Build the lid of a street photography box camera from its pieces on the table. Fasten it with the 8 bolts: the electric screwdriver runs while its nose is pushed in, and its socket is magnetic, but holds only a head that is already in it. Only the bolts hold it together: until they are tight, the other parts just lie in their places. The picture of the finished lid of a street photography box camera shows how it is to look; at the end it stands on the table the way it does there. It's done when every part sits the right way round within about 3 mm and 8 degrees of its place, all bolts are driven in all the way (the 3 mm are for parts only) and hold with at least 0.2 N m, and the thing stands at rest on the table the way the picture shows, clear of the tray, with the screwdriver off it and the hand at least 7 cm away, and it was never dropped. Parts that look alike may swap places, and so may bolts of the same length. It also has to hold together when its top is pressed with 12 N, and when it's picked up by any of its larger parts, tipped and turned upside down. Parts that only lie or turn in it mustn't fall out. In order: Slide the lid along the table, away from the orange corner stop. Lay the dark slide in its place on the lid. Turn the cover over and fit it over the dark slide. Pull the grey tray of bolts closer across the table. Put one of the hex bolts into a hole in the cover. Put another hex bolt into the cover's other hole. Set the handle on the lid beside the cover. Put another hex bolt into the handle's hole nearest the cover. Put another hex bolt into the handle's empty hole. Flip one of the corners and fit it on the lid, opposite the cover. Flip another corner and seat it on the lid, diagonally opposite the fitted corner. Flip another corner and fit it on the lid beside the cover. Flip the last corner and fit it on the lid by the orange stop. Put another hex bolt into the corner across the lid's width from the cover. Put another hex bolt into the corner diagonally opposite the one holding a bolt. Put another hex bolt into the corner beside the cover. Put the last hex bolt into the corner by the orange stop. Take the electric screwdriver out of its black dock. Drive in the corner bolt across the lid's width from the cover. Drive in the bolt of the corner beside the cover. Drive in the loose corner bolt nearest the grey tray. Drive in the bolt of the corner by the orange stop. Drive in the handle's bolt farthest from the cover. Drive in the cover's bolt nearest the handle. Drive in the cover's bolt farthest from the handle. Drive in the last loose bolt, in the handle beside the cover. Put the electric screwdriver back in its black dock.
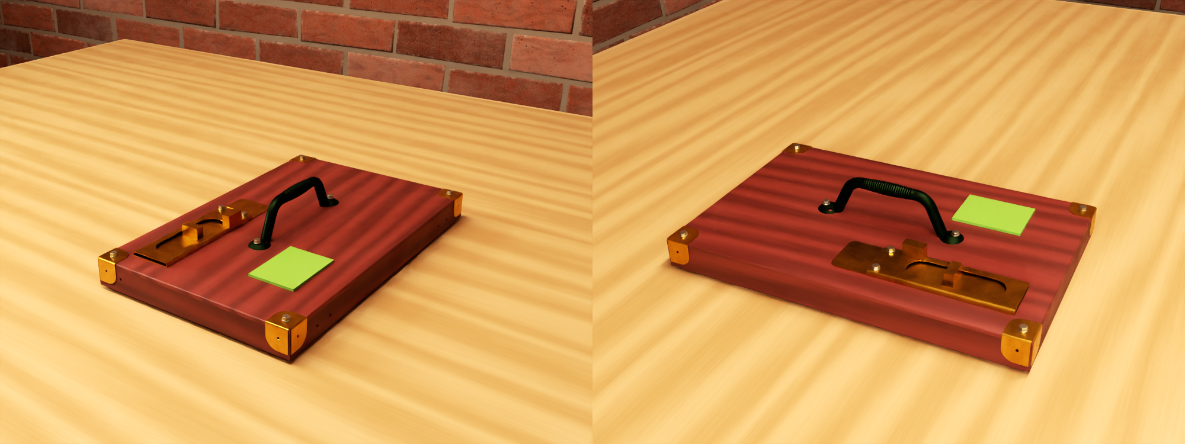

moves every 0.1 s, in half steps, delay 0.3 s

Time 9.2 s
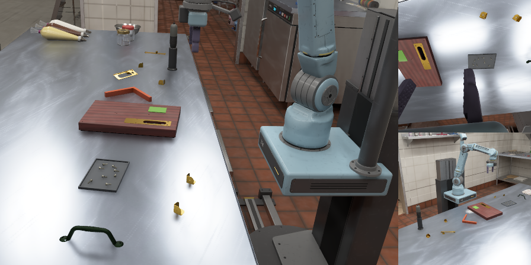C525 R503561501500600500510500400072e575500538

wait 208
R496508505
R490522512500502500497
R484540523500504500500
R479556532500504500491
R476566539500504500500
R473572545500504500493
R471574549500504500500
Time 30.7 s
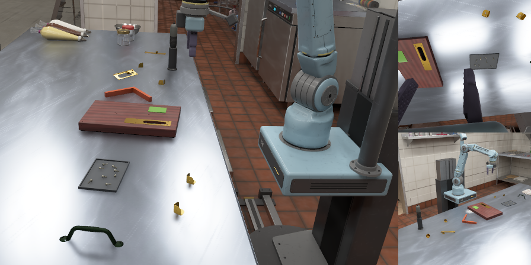C525 R501566503500600500509500400069e574500538

R467574550500504500494
R465576549500504500500
R467574548502506501496
R469574547
R470576550500504500500
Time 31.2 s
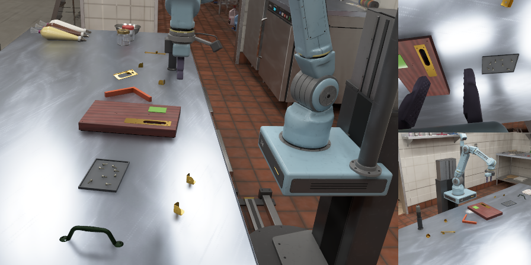C525 R494586516500600500505500400045e565503538

R470576550500504500500
R470576550499504502500
R470576550499504502500
R468576549500504500503
R471572546502504501503
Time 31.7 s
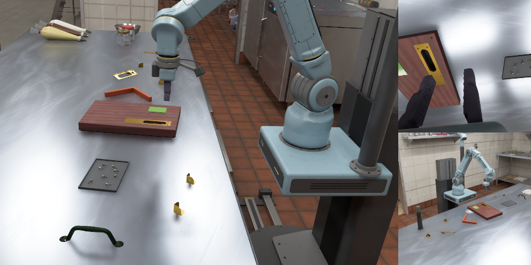C525 R485607529500600500501500400041e551509537

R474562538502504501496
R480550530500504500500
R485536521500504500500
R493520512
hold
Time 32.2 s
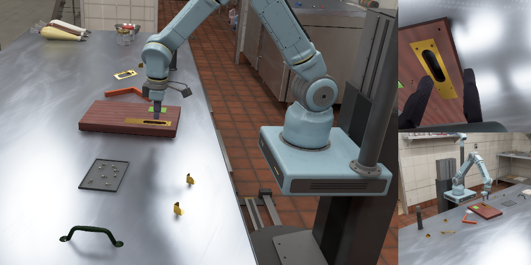C525 R477627542500600500497500400042e535519541

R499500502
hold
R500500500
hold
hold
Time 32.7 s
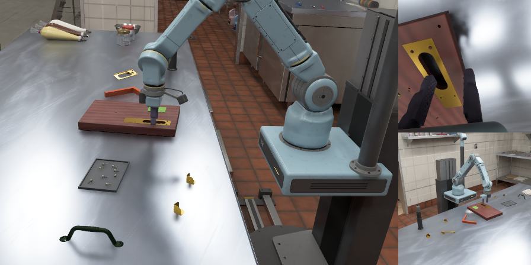C525 R475632545500600500496500400040e531522542

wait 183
R500492500
R500478500
R494468508
R480466525500502500500
R468486539
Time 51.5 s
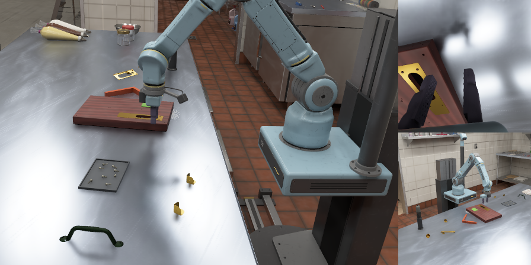C525 R475631545500600500495500400040e531522542

R466518542
R472538531
R485536516
R497524503
hold
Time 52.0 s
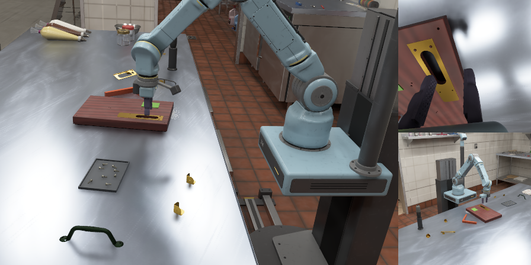C525 R469629553500600500494500400040e530522546

R500502500
R500500500
R500500500500502500500
hold
hold
hold
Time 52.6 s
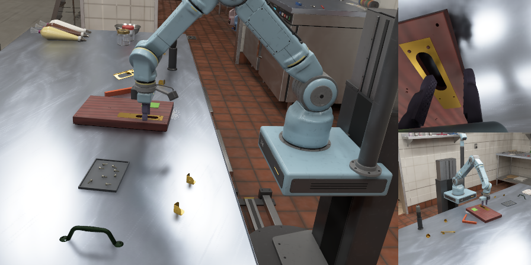C525 R467633554500600500495500400040e526526547

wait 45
R500502500
R499506502
R500510503500498500500
R500510503
R500510500
R498510499
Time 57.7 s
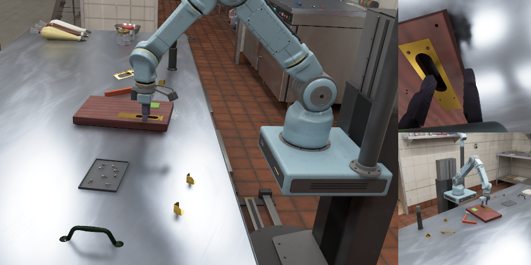C525 R467634554500600500494500400040e526526547

R500510500
R500510500
R500508500
R498508499
R500508500
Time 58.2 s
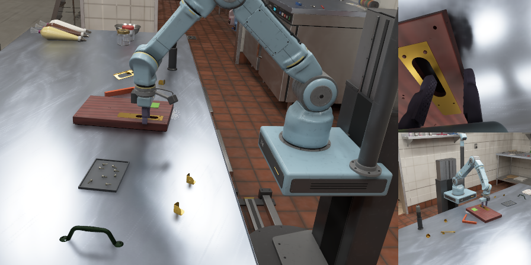C525 R467637555500600500495500400040e525528547

R500508500
R500508500
hold
hold
hold
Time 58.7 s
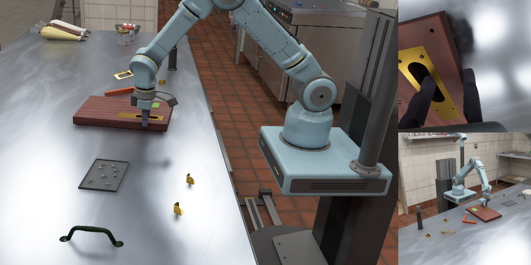C525 R467639554500600500495500400040e523529547

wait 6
R500500503
R501502506500500500485
R501502506
R500500503
hold
hold
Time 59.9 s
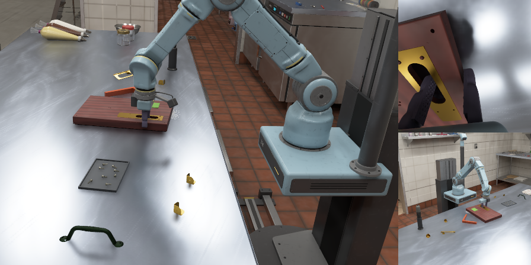C525 R467639555500600500495500400039e523529547

hold
R500500500500500500490
hold
hold
hold
hold
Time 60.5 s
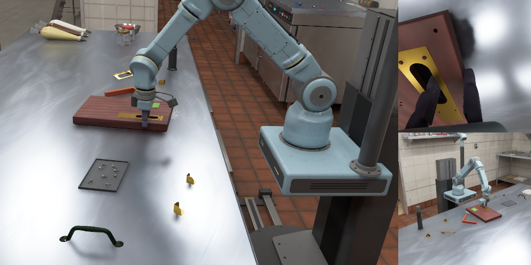C525 R467639555500600500495500400031e523529548

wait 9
R508498499
R520498498500496500500
R537498496500494500500
R551498498500492500500
R561498498501490498500
R564498498503488500500
R561498495502488501500
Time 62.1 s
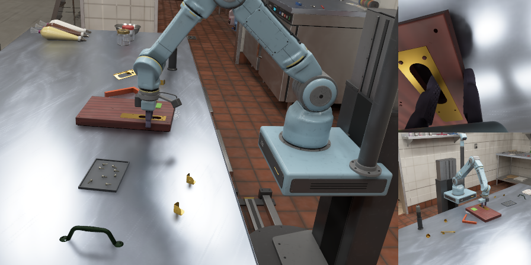C525 R471639555500600499498499400031e525527548

R555498496501490498500
R544500497501492498500
R531500497501494498500
R518500500501496498500
R508500499
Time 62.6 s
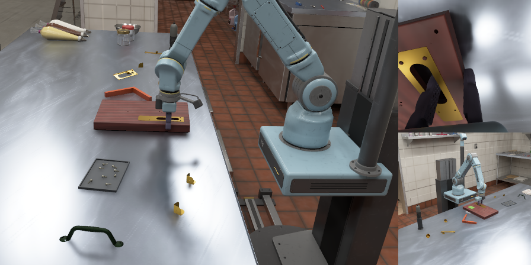C525 R488639554500600500508500400031e532520549

hold
hold
hold
hold
hold
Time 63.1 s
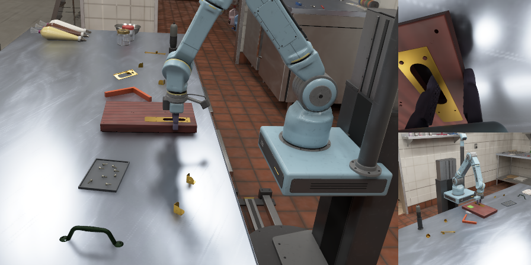C525 R492639553500600500511500401031e534519549

hold
R502500501500500500514
R500500500500500500508
hold
R500500500
R501500498
R501500496
R501500496
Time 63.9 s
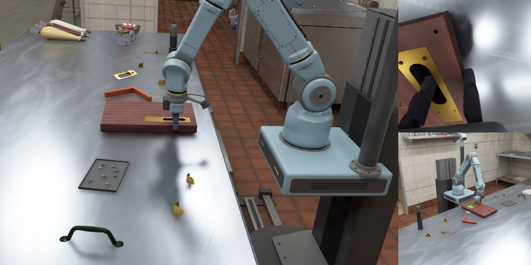C525 R492639553500600500511500401040e534519549

R503500497
hold
hold
hold
hold
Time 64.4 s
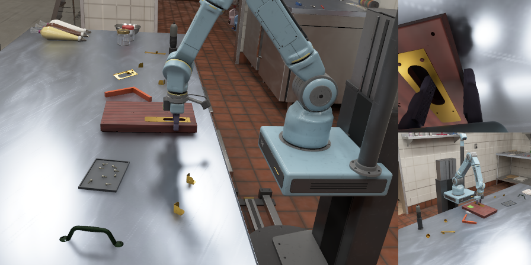C525 R493639553500600500511500401039e534518549

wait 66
R500498500
R500490500
R500478500
R498472499502498501500
R497470500
R500462503500502500500
R506452505500506500500
R522446518500514497500
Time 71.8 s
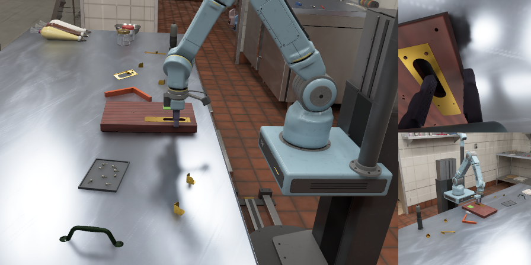C525 R492635552500600500512500401039e537516548

R539444534500524497500
R554448551500530497500
R561456555500528497497
R565460560501528496500
R566464564501530496495
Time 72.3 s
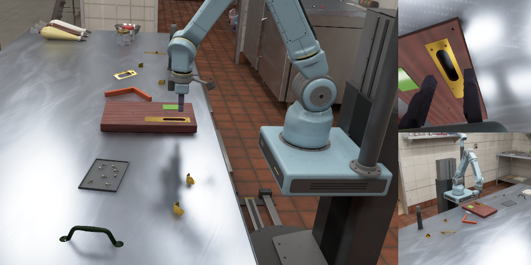C525 R497622557501600500501500400039e549509550

R563468569498530496500
R559470574498530496496
R553472577500530497500
R547476579500532497497
R536478583498534496500
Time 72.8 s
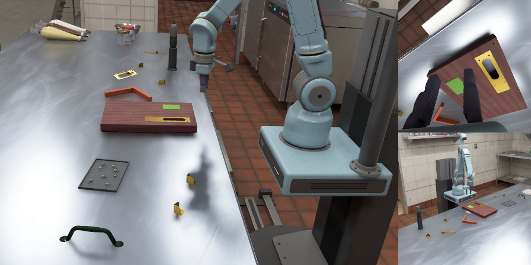C525 R514611574503600499473500404034e566501555

R522480585498534496497
R508484579498532496500
R501486568500528497500
R495490550500520497500
R495494535498514499500
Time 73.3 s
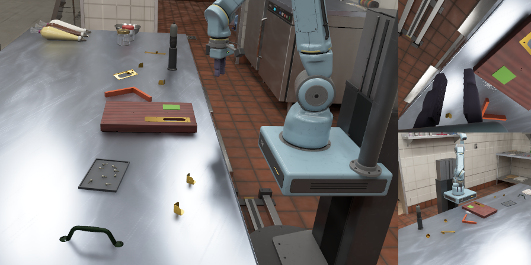C525 R526605596505600496445500417025e572500561

R495498519500508500500
hold
hold
hold
hold
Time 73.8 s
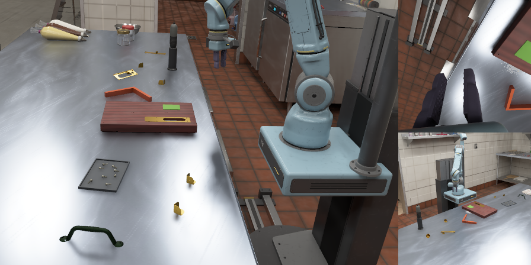C525 R525602608506600494431500428025e567502565

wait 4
B500497500
B500491500
B500484500
B500477500
B500470500
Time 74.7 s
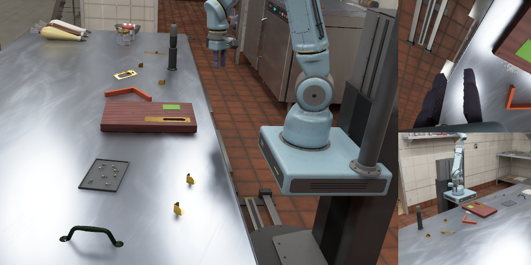C525 R525602609506600494431500428025e567502565

B500464500
B500458500
B500452500
B500446500
B499442500
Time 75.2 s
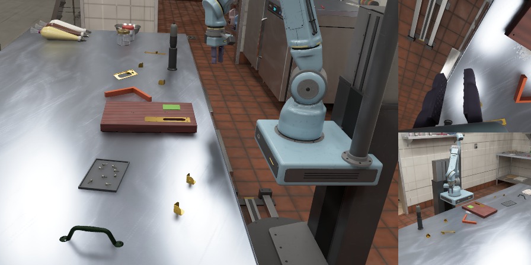C525 R524602624506600494431500428025e566502579

B499438500
B500437500
B500434500
B500432500
B500430500
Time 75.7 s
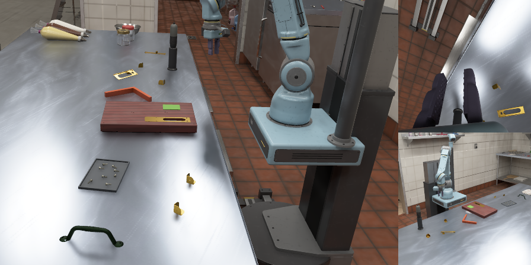C525 R521602655506600494431500428025e563502608

B500431500
B500431500
B499433500
B499435500
B500439500
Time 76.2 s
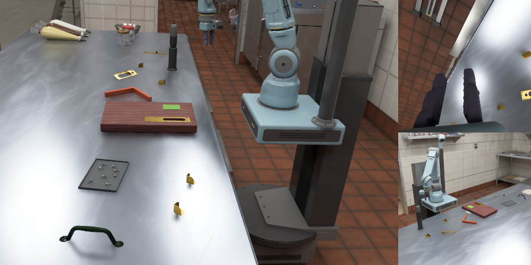C525 R517602693506600494431500428025e559502646

B500441500
B500445500
B500450500
B500457500
B500463500
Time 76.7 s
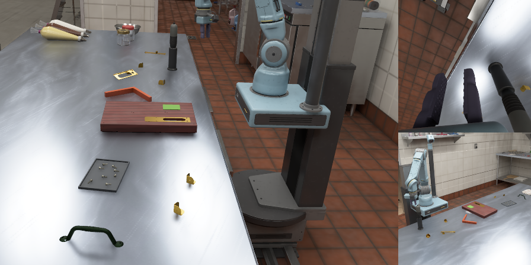C525 R514602727506600494431500428025e556502681

B500469500
B500475500
B500483500
hold
hold
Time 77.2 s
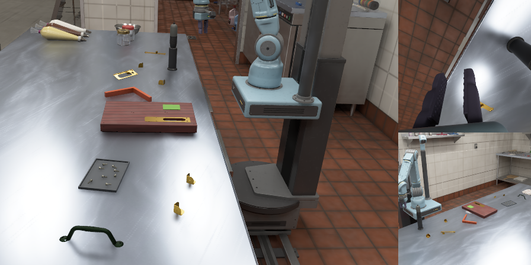C525 R512602748506600494431500428025e554502703

hold
hold
hold
hold
hold
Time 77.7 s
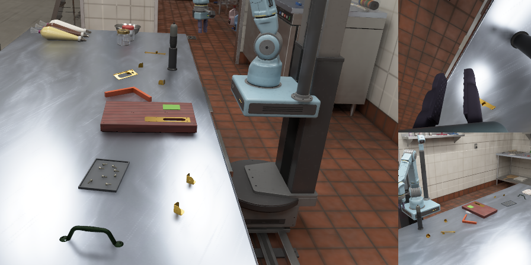C525 R512602751506600494431500428025e553502708

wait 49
R498500506500502500503
R492498519500508500503
R483494537498518499496
R467494556497526497500
R450496568497532497500
R435500571498534499500
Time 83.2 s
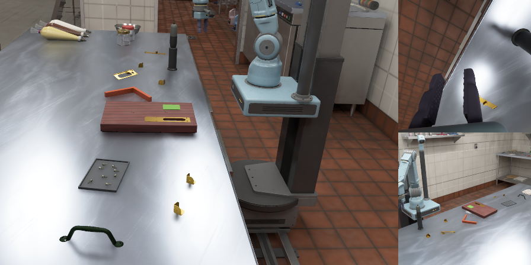C525 R511602753506600494429500430028e552502708

R426504569498534499500
R419506565497534500500
R414506559497532500503
R409506555497530500500
R406510550497528500495
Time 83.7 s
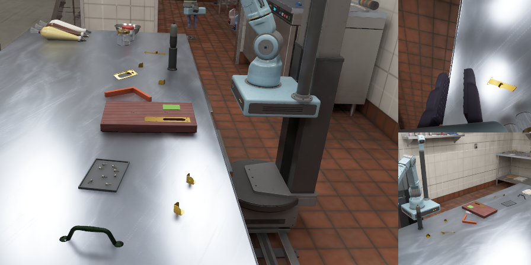C525 R496601771506599490411501454021e536511718

R407514545497528500500
R408518544497526500500
R412524542497526500500
R420528538499526502500
R427542533499526502500
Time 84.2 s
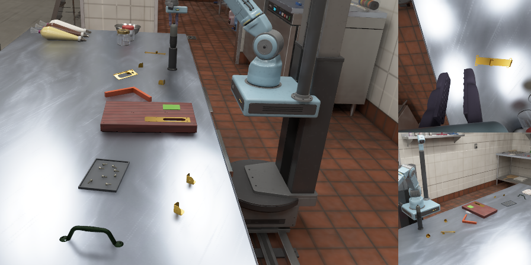C525 R472603785503599486402500480019e517530730

R440554529497526500500
R468550518499516502500
R489538507500506503500
R498518499
hold
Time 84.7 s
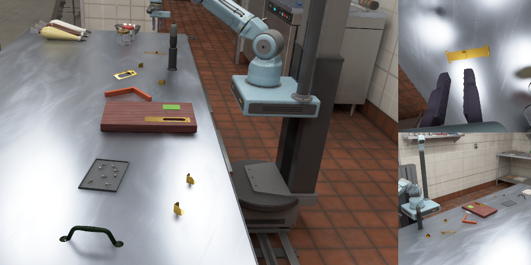C525 R451613795500599483400501505020e506555744

hold
hold
hold
hold
hold
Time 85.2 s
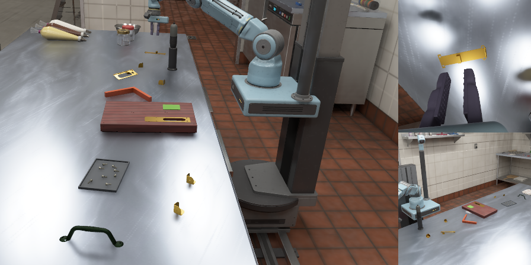C525 R450618796498599483400500507020e505558745

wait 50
R502508501503500500500
R505520504506500499500
R509538508508500499500
R512554510514500499500
R512562510516500500500
R511560509514500499500
R509548508511500499500
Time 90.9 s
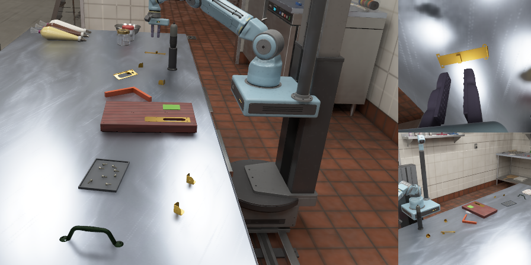C525 R451623797499599487400500507020e504557743

R506534505511500499500
R502516504
R500506500
hold
hold
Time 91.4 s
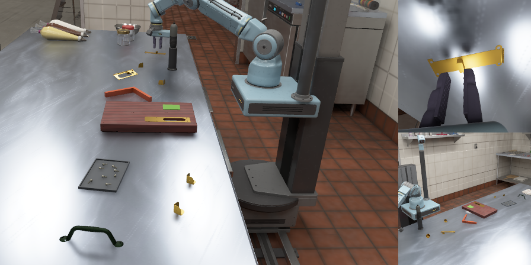C525 R453637799500600499400500507020e501559739

hold
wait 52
R500504500
R500512500
R500518500503500500500
R499520502
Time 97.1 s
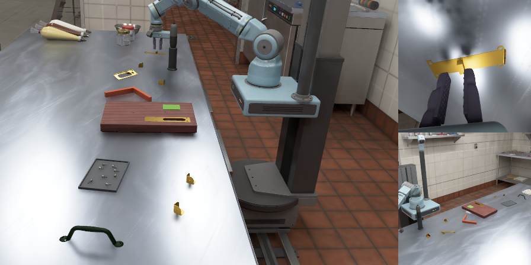C525 R453638799500600500400500507020e501559739

R500516500
R503512500
R504508498
hold
hold
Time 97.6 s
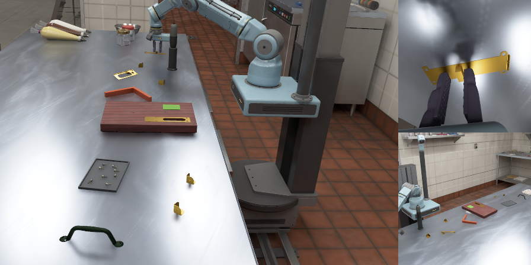C525 R453642799500600501400500507020e500561739

R500500500501500498486
hold
hold
hold
hold
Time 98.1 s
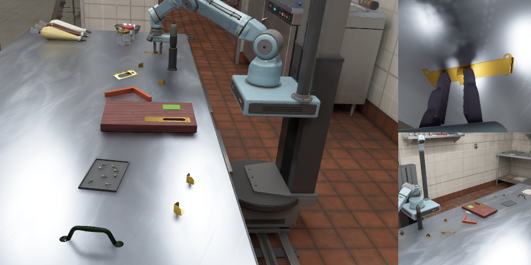C525 R454643799500600502400500507016e500561739

R500500500500500500497
hold
hold
hold
hold
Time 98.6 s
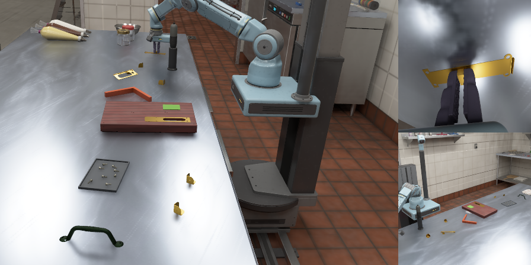C525 R454643799501600502400501507007e500561739

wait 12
R500492500
R500476500
R500456500
R500440500
R502424494
R504412483500498500500
R506406471
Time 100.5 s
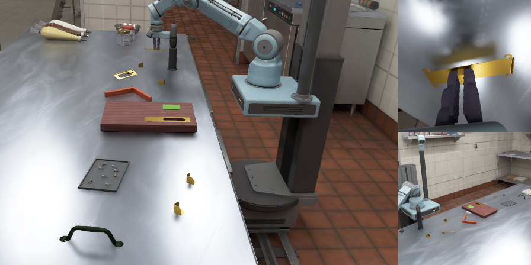C525 R454636799501600502400500507007e501558738

R507406459
R506410448e519442451
R508416437497498500500
R510424431
R512426428500498500500
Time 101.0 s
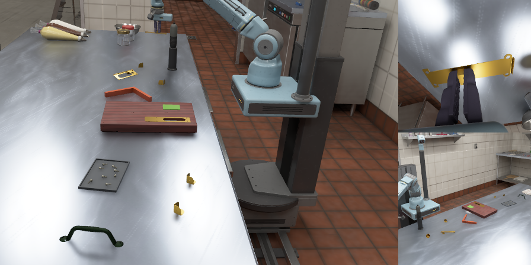C525 R455612792500600502400500506007e506544731

R512434422
R513442418500498500500
R514448413
R516452410498498499500
R518456409
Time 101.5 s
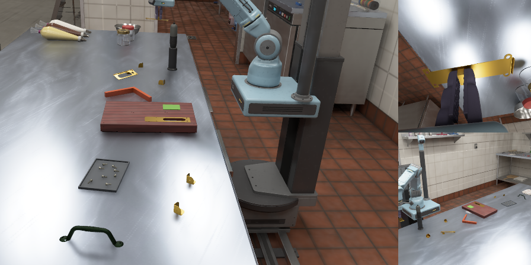C525 R458592772500600501400500505007e514528716

R516460405500498500500
R514464403
R514466403498498499500
R516470405
R514474403500498500500
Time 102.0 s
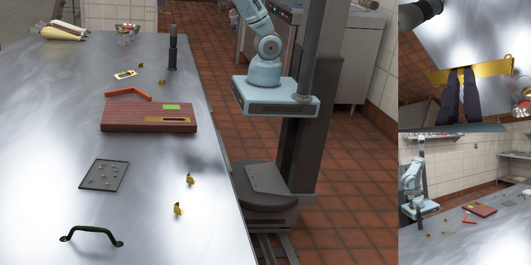C525 R462580746499600501400499503007e526515700

R515474402500496500500
R515474402
R517476400e541484466
R517482403
R515486402498498499500
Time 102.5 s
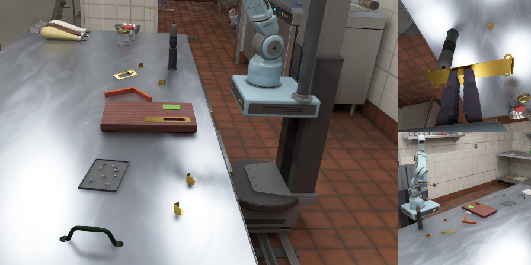C525 R466572720500600501400500501007e539507688

R513490402
R514492398500498500500
R515494396500496500500
R518496396
R515498396
